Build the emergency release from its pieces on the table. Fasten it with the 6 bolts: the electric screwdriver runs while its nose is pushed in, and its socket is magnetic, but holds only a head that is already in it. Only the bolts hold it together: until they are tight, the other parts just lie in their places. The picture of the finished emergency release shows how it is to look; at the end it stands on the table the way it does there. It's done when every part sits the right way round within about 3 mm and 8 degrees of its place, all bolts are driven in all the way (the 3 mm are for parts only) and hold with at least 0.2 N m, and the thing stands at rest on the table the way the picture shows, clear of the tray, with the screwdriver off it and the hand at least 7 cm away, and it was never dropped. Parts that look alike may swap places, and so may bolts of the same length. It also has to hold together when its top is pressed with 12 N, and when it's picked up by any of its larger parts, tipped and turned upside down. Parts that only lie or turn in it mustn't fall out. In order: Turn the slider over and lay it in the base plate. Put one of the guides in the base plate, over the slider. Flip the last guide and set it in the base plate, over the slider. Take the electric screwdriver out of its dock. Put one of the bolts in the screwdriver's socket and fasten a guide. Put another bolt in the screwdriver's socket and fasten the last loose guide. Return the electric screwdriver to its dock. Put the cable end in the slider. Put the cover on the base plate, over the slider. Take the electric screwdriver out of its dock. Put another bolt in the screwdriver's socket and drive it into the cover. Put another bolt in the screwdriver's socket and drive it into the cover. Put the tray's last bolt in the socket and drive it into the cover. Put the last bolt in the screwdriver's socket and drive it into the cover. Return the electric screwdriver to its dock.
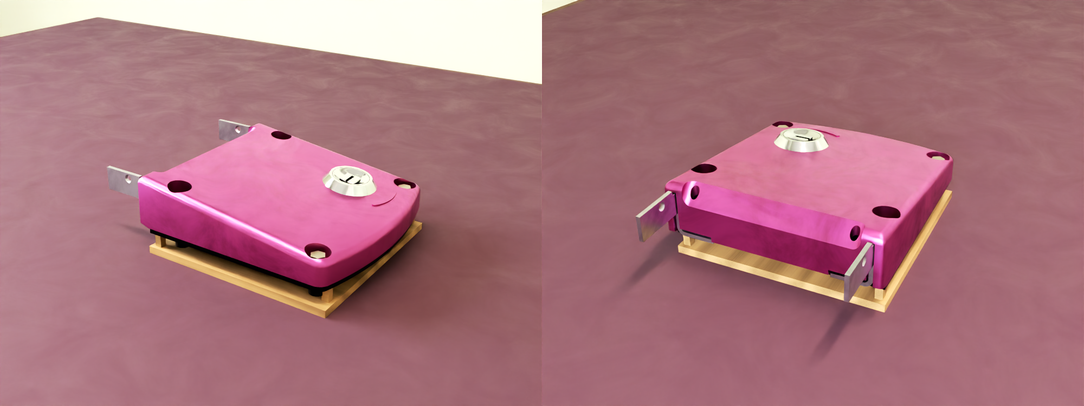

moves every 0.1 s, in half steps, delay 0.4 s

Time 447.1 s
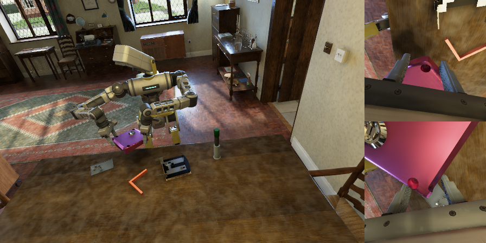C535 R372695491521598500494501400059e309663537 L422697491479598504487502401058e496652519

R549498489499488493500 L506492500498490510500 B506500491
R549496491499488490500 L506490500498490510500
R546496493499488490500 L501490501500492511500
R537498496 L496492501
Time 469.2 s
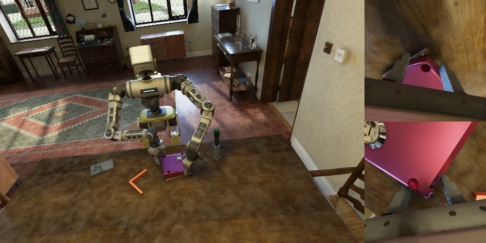C535 R442740488516598491448501415060e364695514 L485741465481597514442501418059e522670522

hold
hold
R515490493
R515490493495498493500 L477496506503500509500
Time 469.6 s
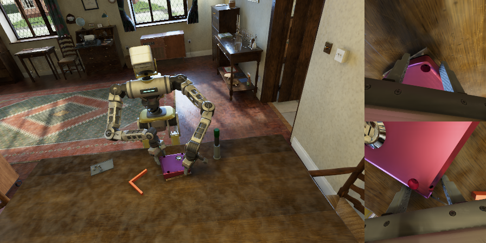C535 R441739488515598492448501415060e365695514 L485740465481597514442501418059e522670522

R515490493495498495500 L477498506
R515492494 L477500506503502509500
R515494494 L479504506
R515496493 L479504506
R515498493
hold
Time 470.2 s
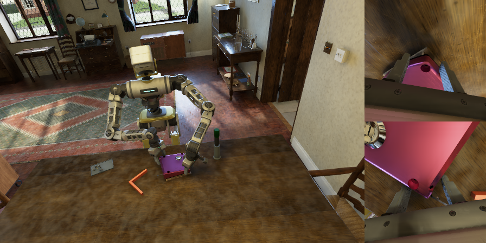C535 R441739488514599491448500414060e365695513 L485741465480597514442500418059e522670522

hold
hold
hold
hold
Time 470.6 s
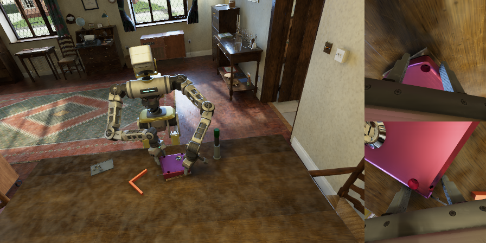C535 R441740488515599491448500414060e365695513 L485741465480597515442500418059e522670522

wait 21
R511496494 L483504507
R509496495497500495500 L485504506501500504500
R505496495498500498500 L489502502
R503496496 L494502499
R500496498500500498500 L496502497500500502500
R500500498500500500515 L496502497500500500514
R498500498500500500514 L498502498
R498502500 L500500498500500500500
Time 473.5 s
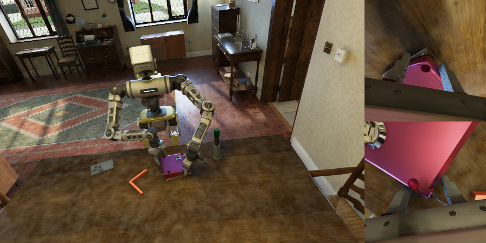C535 R441740488515599491448500414059e365695513 L485741464479597515442500418057e522670521

hold
L502496500
L500498500
hold
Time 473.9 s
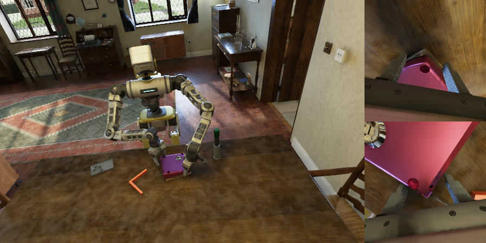C535 R441739488515599491448500414071e365695513 L485741464479597515442501419071e521671521

hold
hold
hold
hold
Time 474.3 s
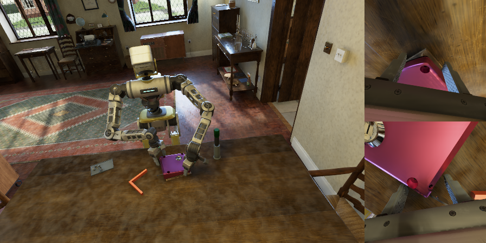C535 R441740488515599491448500414071e364695513 L485741464479597515442501419071e521670521

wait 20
R498498500 L500498500
R496488501 L505488497
R489472504 L511472494
R480452509 L517454493
R470436509500498500500 L523438494500498498484
R455432504496490499500e461482493 L536430502499490496500
R439436500492480499500 L546430518499482494500
R426442495490474500500 L555434532499478492500
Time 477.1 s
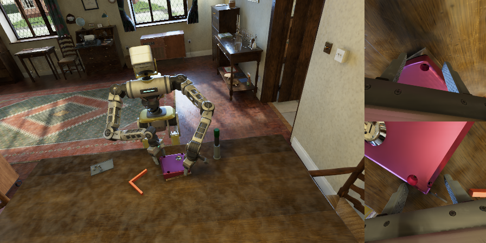C535 R439735489515598491448500414071e362694513 L486737463479597515442501418071e523668521

R418446492490470500500 L560436541499474492500
R417446488488468498500 L563436545497472491500
R415446485488468498500 L563432547498472489500
R415444485488468500500 L561432545500472490500
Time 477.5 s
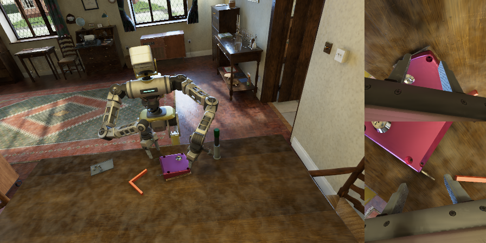C535 R428721489517598489457497410071e350688512 L495722465482597513450502414055e532661527

R419444486488468500500 L560436543500472490500
R419448488488470498500 L558434542498472489500
R416450492488470498500 L558432542498472489500
R414448493488468500500 L557432544500470490500
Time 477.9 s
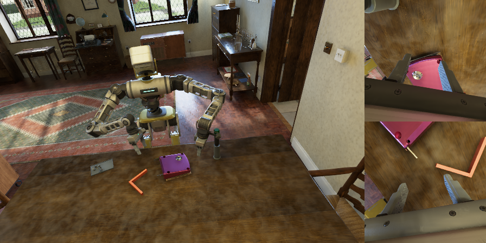C535 R412711487521597485476490403071e336682515 L507710474486599508466503406055e542655536

R417446490488468500500 L557434546500472490500
R419444488488468498500 L552444541499474492500
R421446488488468498500 L545454534499478492500
R425450489488470500500 L528480523499486494500
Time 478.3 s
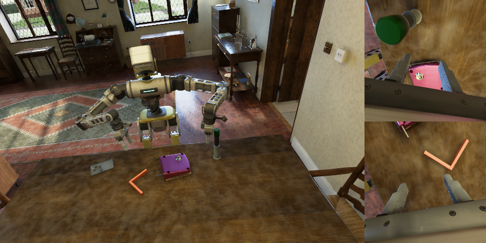C535 R392698485527594480502479402071e315669527 L521693484493600503490502401055e551648550

R429456490490474500500 L512508512
R445466490492480499500 L503518505500498500500
R463476494494486499500
R482486497498492500500
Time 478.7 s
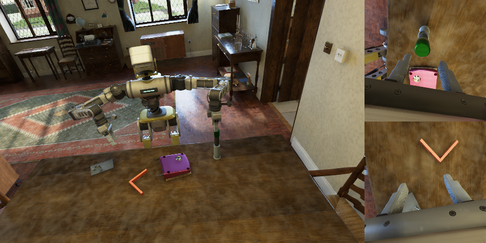C535 R377687482532592479521471407071e306661537 L530683492498600502507502400055e554646557

hold
R500500500
hold
hold
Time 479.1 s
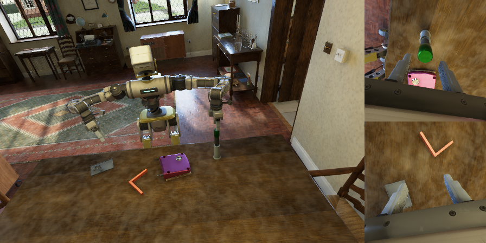C535 R364679481537590478536465414071e302654546 L532684494499600501510501401055e554646560

E503498
E522491
E552478
E585465
E606456
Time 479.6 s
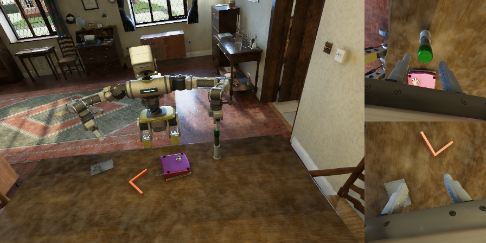C535 R364679481537591479536465414071e302654545 L532684494499600501510501401055e554646560

E607455
E588463
E555477
hold
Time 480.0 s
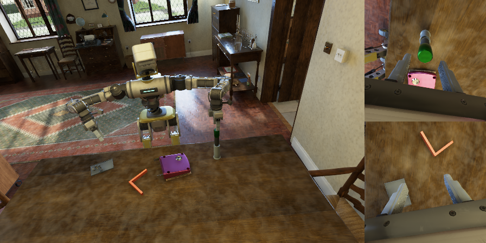C535 R364679481537591479536465414071e302654545 L532684494499600501510501401055e554646560

hold
hold
hold
hold
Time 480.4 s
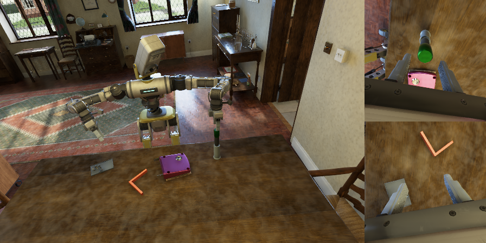C535 R364679481537591479536465414071e302654545 L532684494499600501510501401055e554646560

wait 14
L499508501501500499500
L497524500503500497500
L497544500503500497500
L499560499
L501570499500500497500
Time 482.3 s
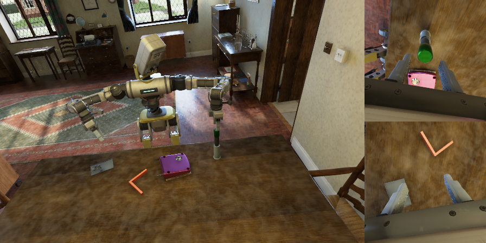C535 R364679481537591479536465414071e302654545 L532684494499600501510501401055e554646560

L501574499
L501566499e500508503
Re501504499 L501550501
L501530501
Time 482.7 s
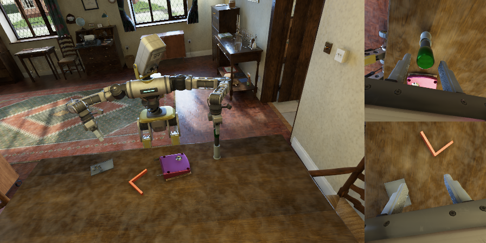C535 R364679481537591479536465414071e302654545 L531695493501600503510503401055e554649560

hold
hold
hold
hold
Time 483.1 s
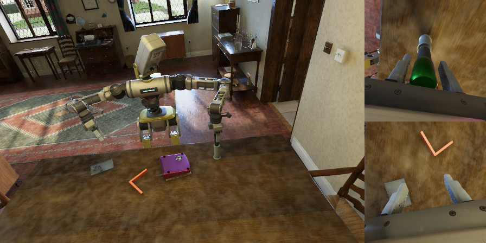C535 R364679481537591479536465414071e302654545 L532707493502600503510502401055e554650560

L500500500500500500460
L500500500500500500460
L500500500500500500462
hold
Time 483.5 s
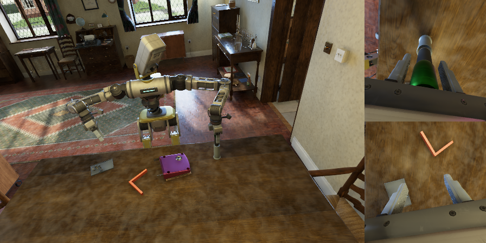C535 R364679481537591479536465414071e302654545 L532708493502600503510502401055e554651560

hold
hold
hold
hold
hold
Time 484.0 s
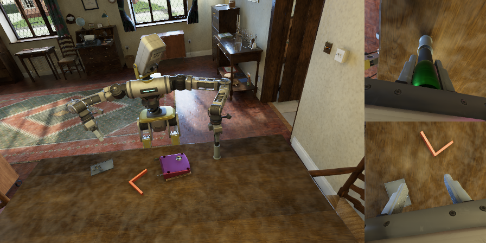C535 R364679481537591479536465414071e302654545 L532708494502600503510503401035e554651560

L500498497
L500484500
L500466500
L501442501499500501500
L501422501499500501500
L503408500497500503500
L504408501
L504414504499500501500
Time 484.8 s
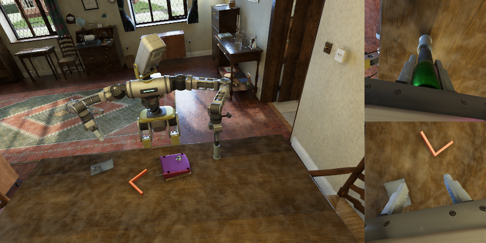C535 R364679480537591479536465414071e302654545 L532705494502600503510502401035e554650561

L501424504e499478496
Re500500500 L501444504
L501464501
L501484499500500500500
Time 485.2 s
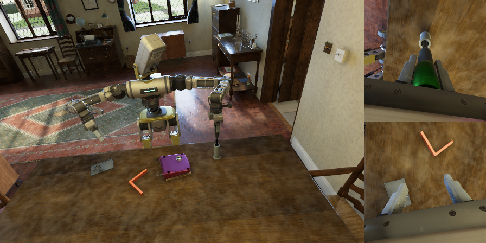C535 R364679481537591479536465414071e302654545 L533685494500600501510501401035e555646560

L500492500
hold
hold
hold
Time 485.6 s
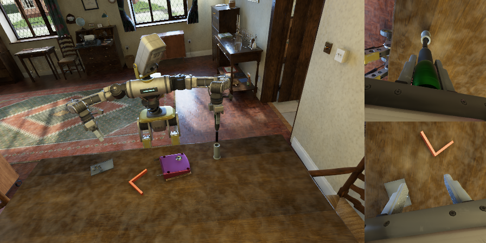C535 R364679481537591479536465414071e302654545 L533675495500600501510501400035e554644559

hold
hold
hold
hold
hold
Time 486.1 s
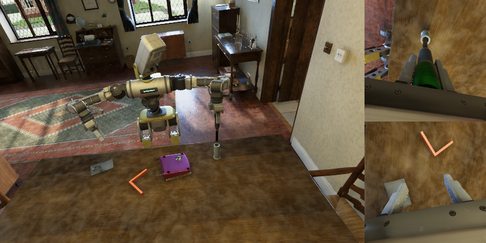C535 R364679481537591479536465414071e302654545 L533674495500600500510500400035e554644559

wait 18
E497501
E482502
E456505
E424508
E394511
E368514
E351515
E341516
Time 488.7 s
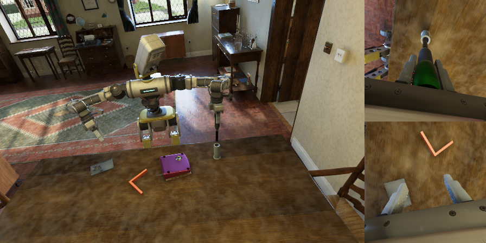C535 R364679481537591479536465414071e302654545 L533674495500600500510500400035e554644559

E342516
E351516
E369514
E395511
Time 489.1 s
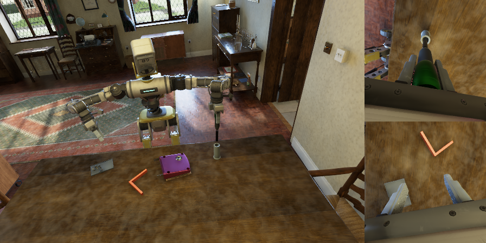C535 R364679481537591479536465414071e302654545 L533674495500600500510500400035e554644559

E427507
hold
hold
hold
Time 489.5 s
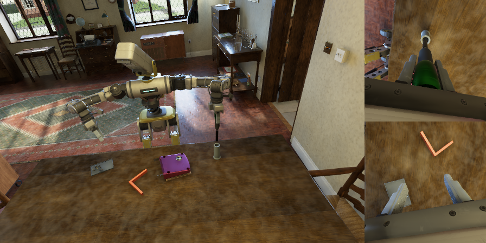C535 R364679481537591479536465414071e302654545 L533674495500600500510500400035e554644559

hold
hold
hold
hold
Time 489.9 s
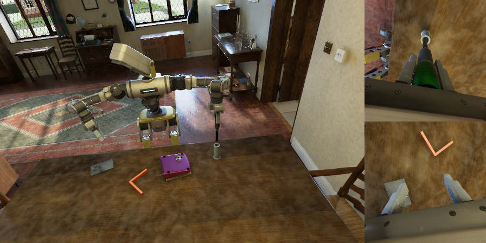C535 R364679481537591479536465414071e302654545 L533674495500600500510500400035e554644559

R497502500500500500460
R493510501501506502460
R487522500505512503460
R476536500507520505482
R467550499510526505500
R464556502512532505500
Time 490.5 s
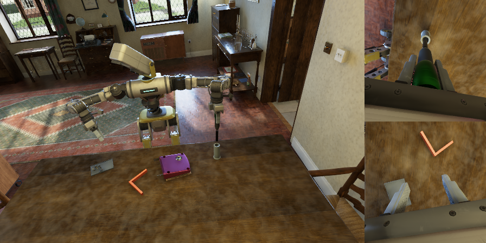C535 R364679480536591479536465413049e302654545 L533674495500600500510500400035e554644559

R462558499511534506500
R460560500512534508500
R459560501514534507500
R457558502514534507500
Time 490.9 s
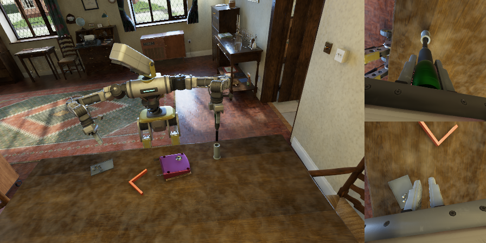C535 R357689480529594479519473406015e300653549 L533674495500600500510500400035e554644559

R459556504512534508500
R460556505511534506500
R461554504511534506500
R462554501512534508500
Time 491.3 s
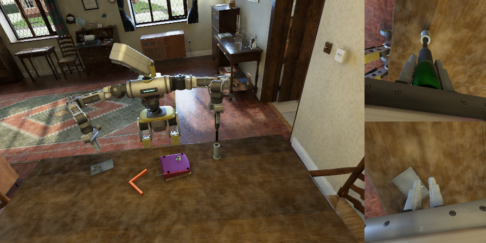C535 R349702481519597483496483402015e300652551 L533674495500600500510500400035e554644559

R464556502514534507500
R464558504514534507500
R461556507512534508500
R463556506511532506500
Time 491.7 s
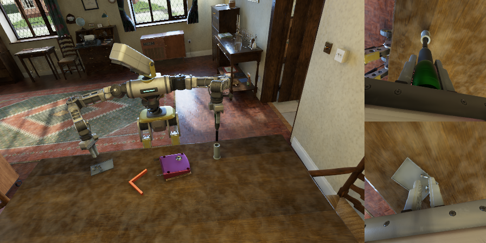C535 R341713481511599487474490404015e300653552 L533674495500600500510500400035e554644559

R466556503511530506500
R473560502510524505500
R483560502505516503500
R492552499
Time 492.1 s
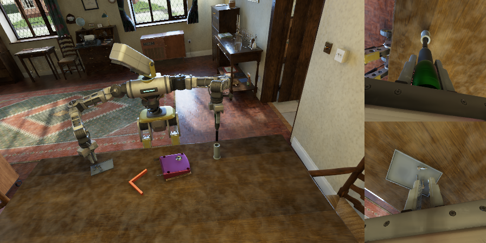C535 R332726482503600496448498414015e301659549 L533674495500600500510500400035e554644559

R497538500 L500498500
R500518500
hold
R500500500
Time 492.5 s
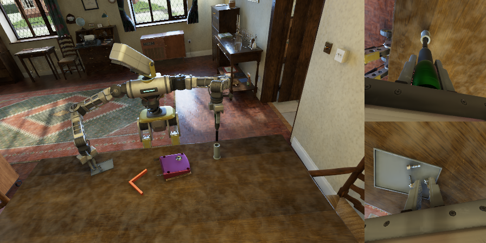C535 R328739483500600501438501422015e303665547 L533674495500600500510500400035e554644559

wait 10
R500502500
R499512498
R499520498
R500520500
R498516501
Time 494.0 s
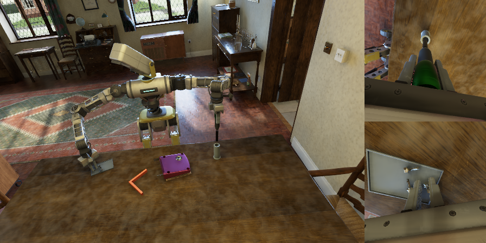C535 R328741483500600500438500421015e304666547 L533674495500600500510500400035e554644559

R498514501
R498510501
hold
R499502498
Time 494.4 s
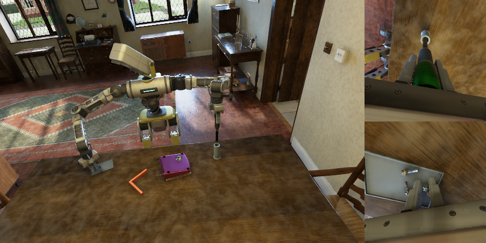C535 R328745482500600500438500421015e304668547 L533674495500600500510500400035e554644559

hold
R500500500
R500500500500500500495
hold
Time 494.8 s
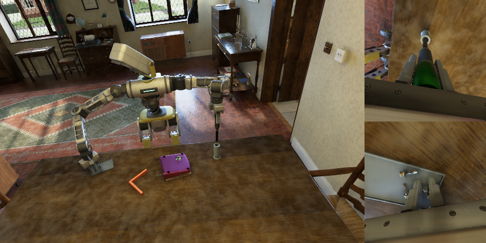C535 R328747482500600500438500421015e305668547 L533674495500600500510500400035e554644559

R500500500500500500497
hold
R500500500500500500497
hold
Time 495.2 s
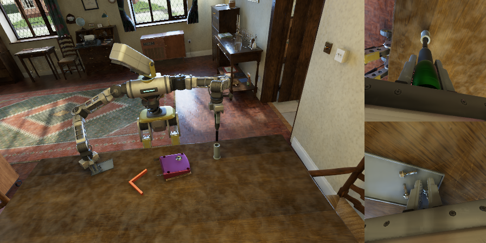C535 R328747482500600500438500421011e305669547 L533674495500600500510500400035e554644559

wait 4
R503490503
R507478505
R518480508
R530490514
R537498516
R540500516
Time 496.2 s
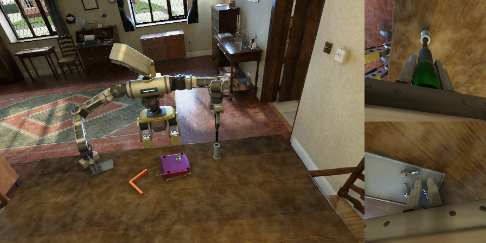C535 R328744483500600500438500421011e304667547 L533674495500600500510500400035e554644559

R540500516
R537498516
R533498514
R530500514
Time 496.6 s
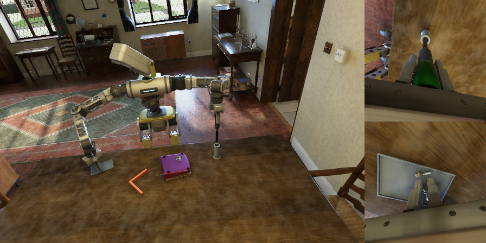C535 R336743486500600500438500421011e304668547 L533674495500600500510500400035e554644559

R522506510
R511512506
R503514503
R498516501
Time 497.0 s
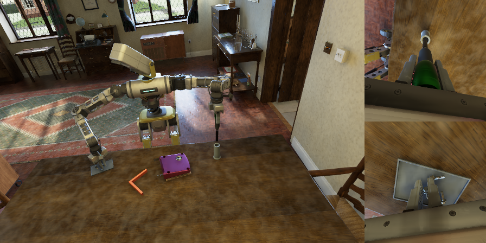C535 R342743489500600501438500421011e305668547 L533674495500600500510500400035e554644559

R498512501
hold
hold
hold
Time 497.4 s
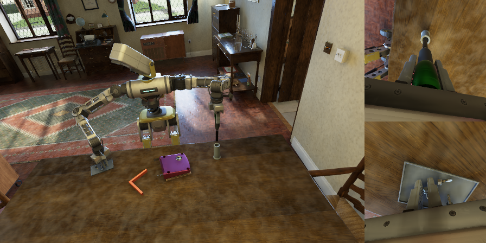C535 R344746490500600501438500421011e305670547 L533674495500600500510500400035e554644559

R500500500500500500504
hold
hold
hold
hold
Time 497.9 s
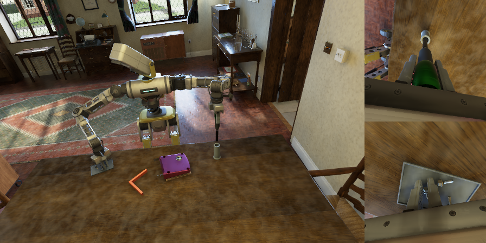C535 R344746490500600501438500421011e305671547 L533674495500600500510500400035e554644559

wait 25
R500494500
R501480502
R495462507500500500503
R483446517
R474448522500502500495
R477478520
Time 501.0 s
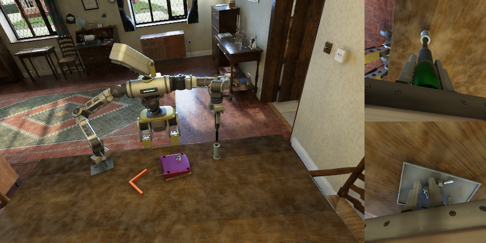C535 R344745490500600501438500421015e305670547 L533674495500600500510500400035e554644559

R485510513
R492528507
R498528501
R500516500
